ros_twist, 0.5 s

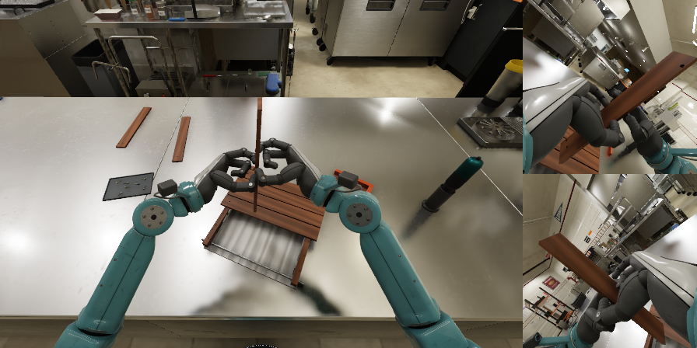R 471 16 275, 0 100 4, 100 0 0, 30, tips 16 16 107, 16 78 108, 6 44 74. L 471 2 249, -1 -100 0, -100 1 0, 20, tips 17 -23 107, 17 -70 108, 6 -45 63. Base. Head 0 48. Camera 151 0 591, 67 0 -74, 0 -100 0

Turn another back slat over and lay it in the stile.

right_twist: {linear: {x: 0.000, y: 0.000, z: 0.000}, angular: {x: 0.00, y: 0.00, z: 0.00}}
right_gripper: {position: 0.021}
right_thumb: {thumb_x: 0.000, thumb_y: 0.001, thumb_z: 0.000}
right_index: {index_x: 0.001, index_y: -0.016, index_z: 0.000}
right_middle: {middle_x: 0.000, middle_y: 0.000, middle_z: 0.000}
left_twist: {linear: {x: 0.000, y: 0.000, z: 0.000}, angular: {x: 0.00, y: 0.00, z: 0.00}}
left_gripper: {position: 0.005}
left_thumb: {thumb_x: 0.000, thumb_y: 0.000, thumb_z: 0.000}
left_index: {index_x: 0.000, index_y: 0.000, index_z: 0.000}
left_middle: {middle_x: 0.000, middle_y: 0.000, middle_z: 0.000}
cmd_vel: {linear: {x: 0.000, y: 0.000}, angular: {z: 0.000}}
head: {pan: 0.00, tilt: 0.00}
